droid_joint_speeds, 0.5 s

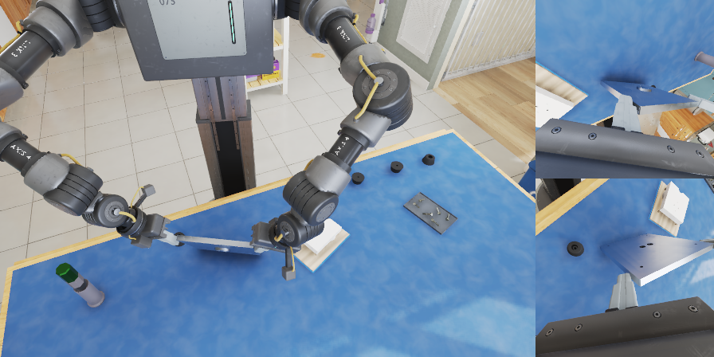R joints 82 30 -119 96 -34 9 -12, 477 -117 181, -11 49 -87, 26 86 45, 0. L joints 82 19 -118 75 -45 27 -35, 519 106 182, -27 -42 -87, -5 -89 45, 0. Torso joints 895. Base. Camera 935 114 929, -66 3 -75, 7 100 -2

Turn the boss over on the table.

[-0.06, -0.13, -0.07, -0.18, 0.09, -0.46, -0.26, 1.00, -0.09, -0.08, -0.05, -0.14, 0.25, -0.45, -0.21, 1.00, -0.001, 0.000, 0.000, 0.000]
